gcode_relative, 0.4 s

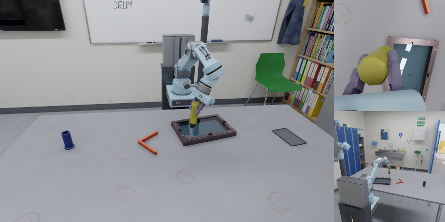R 744 -79 982, 9 -47 -88, -89 -44 14, 34. Base. Camera 1552 -289 1414, -87 10 -48, 11 99 0

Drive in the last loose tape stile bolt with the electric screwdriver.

G91 G1 X-0.5 Y0.8 Z-5.2 A0.0 B0.0 C0.0 S24.4
